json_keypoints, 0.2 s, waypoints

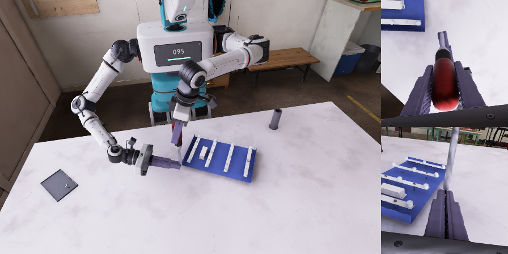R 486 -72 85, 25 94 -22, 97 -26 0, 2. L 488 -66 257, -8 -25 -96, 95 -31 0, 34. Base. Camera 1037 -87 801, -73 10 -68, 17 98 -4
{"right": {"points": [456.2, -185.1, 110.5, 475.5, -69.0, 84.7, 496.5, -74.5, 84.6]}, "left": {"points": [497.7, -35.7, 372.9, 513.5, -74.4, 257.1, 461.6, -57.5, 257.2]}, "base": [0.0, 0.0, 0.000]}

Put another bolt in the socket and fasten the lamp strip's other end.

{"right": {"points": [455.4, -184.8, 109.4, 475.7, -69.5, 81.3, 495.0, -74.6, 81.3]}, "left": {"points": [498.5, -35.4, 370.7, 508.6, -73.1, 255.1, 466.5, -58.7, 255.3]}}
